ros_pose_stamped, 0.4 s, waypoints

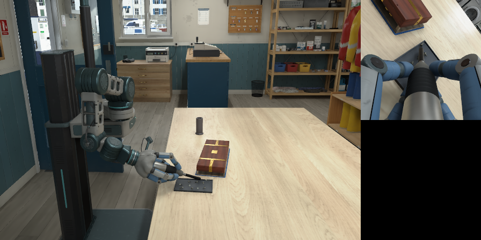R 394 -399 814, 88 12 -45, 13 -99 -1, 25, tips 0 -27 156, 29 0 157, 0 17 157, -16 0 157. Base. Camera 430 -1495 1374, -1 95 -30, 100 1 -1
pose: {position: {x: 0.3943, y: -0.3988, z: 0.8137}, orientation: {x: -0.850, y: -0.055, z: -0.523, w: 0.038}}
gripper: {position: 0.0253}
thumb: {thumb_x: 0.0000, thumb_y: -0.0273, thumb_z: 0.1561}
index: {index_x: 0.0294, index_y: 0.0000, index_z: 0.1566}
middle: {middle_x: 0.0000, middle_y: 0.0169, middle_z: 0.1571}
ring: {ring_x: -0.0160, ring_y: 0.0000, ring_z: 0.1572}
base: {forward: 0.0000, left: 0.0000, turn_left: 0.000}

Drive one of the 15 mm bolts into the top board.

pose: {position: {x: 0.4021, y: -0.3886, z: 0.8101}, orientation: {x: -0.851, y: -0.027, z: -0.524, w: 0.021}}
gripper: {position: 0.0108}
thumb: {thumb_x: 0.0000, thumb_y: -0.0001, thumb_z: 0.1409}
index: {index_x: -0.0176, index_y: -0.0030, index_z: 0.1207}
middle: {middle_x: 0.0020, middle_y: -0.0181, middle_z: 0.1321}
ring: {ring_x: 0.0181, ring_y: -0.0030, ring_z: 0.1331}
